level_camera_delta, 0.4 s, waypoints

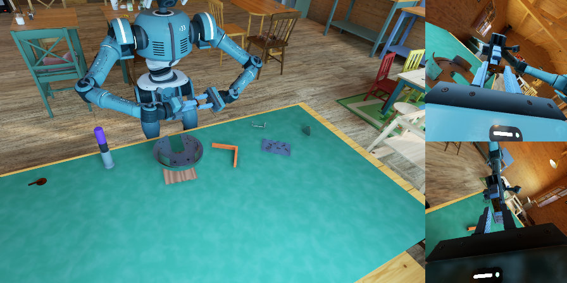R -54 605 924, 74 18 64, 44 -85 -28, 24. L -27 609 949, -75 -17 -64, -50 -49 71, 35. Base. Camera 876, 4 66 75, 100 -6 0

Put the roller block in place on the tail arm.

R513503512500500500500 L500500500500500500465
